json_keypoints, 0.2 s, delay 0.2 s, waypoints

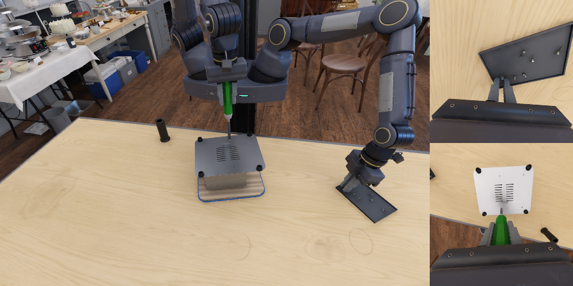R 414 51 297, 0 0 -100, 36 -93 0, 27. L 455 454 18, 7 -26 -96, 96 28 0, 9. Camera 1000 199 657, -71 -25 -66, -26 96 -8
{"right": {"points": [414.3, 51.0, 416.9, 406.0, 72.7, 296.8, 422.9, 28.7, 296.9]}, "left": {"points": [445.9, 485.1, 133.7, 468.5, 458.5, 18.1, 440.9, 450.4, 18.1]}}

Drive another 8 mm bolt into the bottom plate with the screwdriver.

{"right": {"points": [414.3, 51.0, 414.9, 410.9, 60.1, 294.9, 418.0, 41.4, 294.9]}, "left": {"points": [445.9, 485.6, 132.1, 469.0, 459.0, 16.4, 440.8, 450.5, 16.5]}}
